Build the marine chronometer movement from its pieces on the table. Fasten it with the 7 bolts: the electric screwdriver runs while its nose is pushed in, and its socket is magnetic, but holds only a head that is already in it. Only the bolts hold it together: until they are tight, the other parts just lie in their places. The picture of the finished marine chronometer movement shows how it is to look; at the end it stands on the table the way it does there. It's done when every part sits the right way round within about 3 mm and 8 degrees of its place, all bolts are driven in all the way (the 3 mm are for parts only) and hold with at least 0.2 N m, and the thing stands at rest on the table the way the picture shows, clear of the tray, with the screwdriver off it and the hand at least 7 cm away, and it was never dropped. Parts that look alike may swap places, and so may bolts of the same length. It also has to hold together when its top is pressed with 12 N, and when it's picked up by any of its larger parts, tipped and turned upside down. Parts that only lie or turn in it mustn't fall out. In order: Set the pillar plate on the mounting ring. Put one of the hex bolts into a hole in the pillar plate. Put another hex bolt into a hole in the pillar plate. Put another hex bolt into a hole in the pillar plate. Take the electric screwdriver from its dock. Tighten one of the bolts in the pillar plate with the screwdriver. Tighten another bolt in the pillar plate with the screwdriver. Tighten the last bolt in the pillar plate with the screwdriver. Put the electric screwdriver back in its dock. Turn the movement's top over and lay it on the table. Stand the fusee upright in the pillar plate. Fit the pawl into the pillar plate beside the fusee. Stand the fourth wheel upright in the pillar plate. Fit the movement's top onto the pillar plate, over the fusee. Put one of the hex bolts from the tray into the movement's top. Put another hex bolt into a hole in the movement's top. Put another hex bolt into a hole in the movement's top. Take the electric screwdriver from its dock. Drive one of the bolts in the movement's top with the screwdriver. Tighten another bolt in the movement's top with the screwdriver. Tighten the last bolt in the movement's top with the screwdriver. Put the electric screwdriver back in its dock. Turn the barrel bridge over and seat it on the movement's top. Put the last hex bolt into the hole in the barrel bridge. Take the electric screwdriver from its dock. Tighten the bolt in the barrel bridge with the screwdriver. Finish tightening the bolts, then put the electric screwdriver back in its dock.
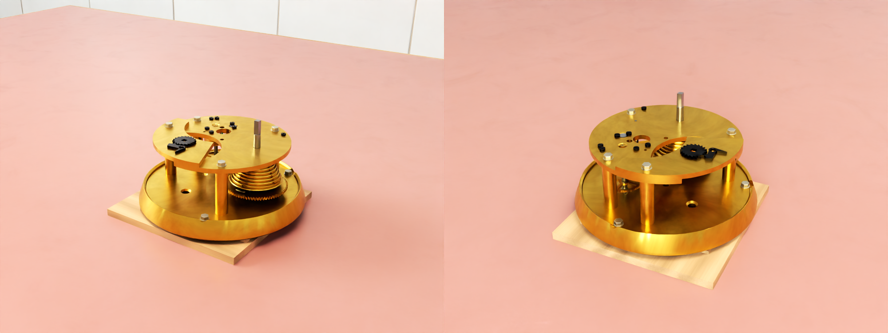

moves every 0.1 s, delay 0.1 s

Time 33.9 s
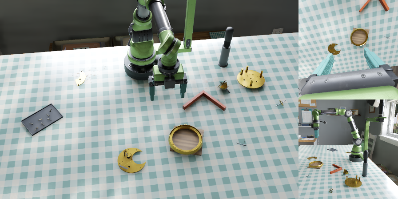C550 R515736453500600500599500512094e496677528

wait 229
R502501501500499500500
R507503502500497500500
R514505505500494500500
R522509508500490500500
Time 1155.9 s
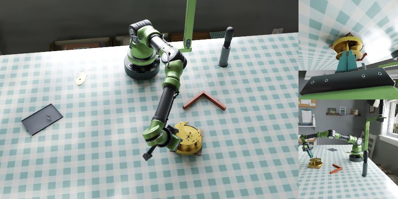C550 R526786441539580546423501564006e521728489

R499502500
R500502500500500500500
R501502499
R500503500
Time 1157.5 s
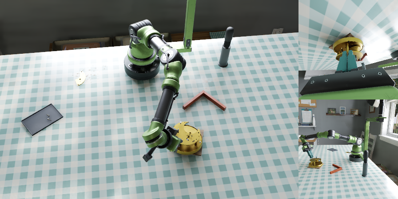C550 R526786441539579547423501563006e521729488

R501500500
hold
hold
hold
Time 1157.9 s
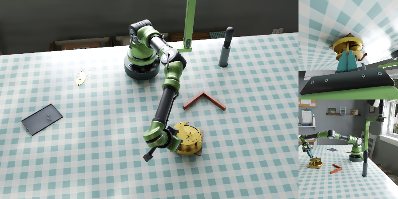C550 R526786441539579547423501563006e521729488

R499501499
hold
R500501500
hold
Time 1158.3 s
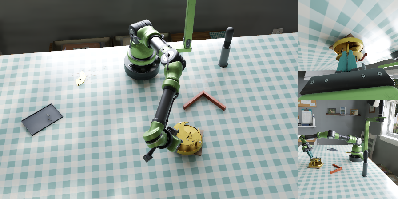C550 R526787440539579547423501563006e521729488

hold
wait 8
R501500501
hold
R501501500
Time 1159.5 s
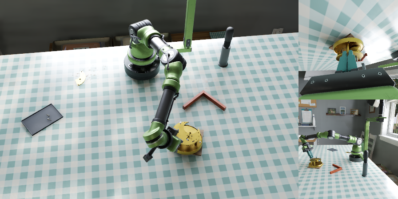C550 R526787441539579547423501563006e521729488

R501503500
R500503500
R500502500
hold
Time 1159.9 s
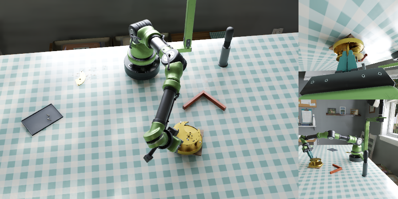C550 R526788441539579547423500563006e521729488

hold
hold
hold
hold
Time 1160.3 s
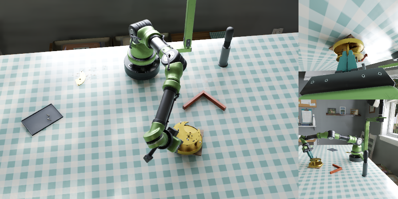C550 R526788441539579547423501563006e521729488

hold
hold
R500500500500500500509
hold
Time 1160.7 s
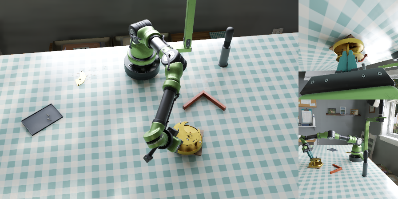C550 R526788441539579547423501563006e521729488

R500500500500500500514
R500500500500500500507
R500500500500500500497
hold
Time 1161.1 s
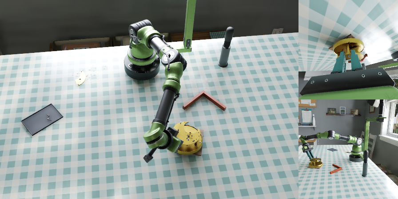C550 R526788441539579547423501563020e521729488

hold
R500500500500500500509
hold
hold
R500500500500500500497
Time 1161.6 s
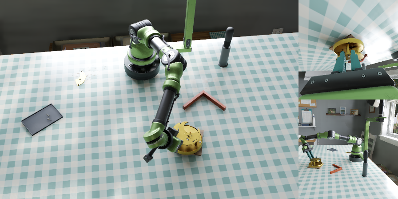C550 R526788441539579547423501563019e521729488

R500500500500500500496
R500500500500500500509
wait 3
R500500500500500500497
hold
hold
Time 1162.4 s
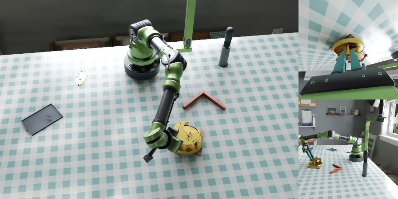C550 R526788441539579547423501563018e521729488

R500500500500500500509
R500500500500500500497
hold
R499498499
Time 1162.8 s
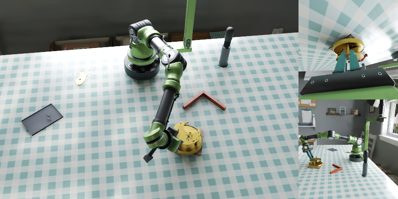C550 R526788441539579547423501563016e521729488

R498496497
R497493496
R496491495
R495490495
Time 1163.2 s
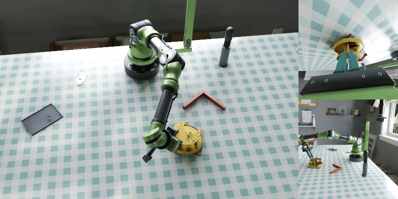C550 R525785439539579547423501563011e519729487

R495492496500500500505
R497494496
R499497497
hold
